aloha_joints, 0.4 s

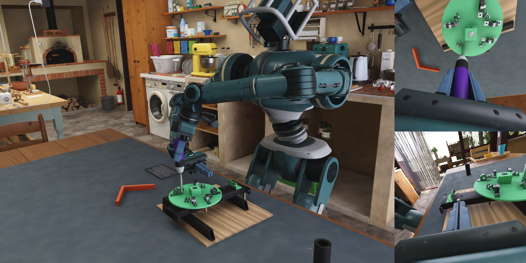R joints 42 55 -83 101 -20 39 -118, 358 -71 94, 1 98 -19, 100 -1 0, 2. L joints 98 16 -101 87 -94 65 -143, 526 -23 219, 28 -21 -94, 61 79 0, 29. Torso joints 401. Base. Camera 1094 800 584, -60 -75 -28, -77 63 -5
[1.709, 0.271, -1.760, 1.524, -1.640, 1.140, -2.502, 0.27, 0.730, 0.966, -1.440, 1.757, -0.345, 0.677, -2.052, 0.01, 0.401, 0.000, 0.000, 0.000]

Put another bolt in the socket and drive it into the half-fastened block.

[1.699, 0.271, -1.766, 1.524, -1.647, 1.130, -2.501, 0.00, 0.733, 0.966, -1.442, 1.756, -0.346, 0.678, -2.047, 0.00, 0.400, 0.000, 0.000, 0.000]
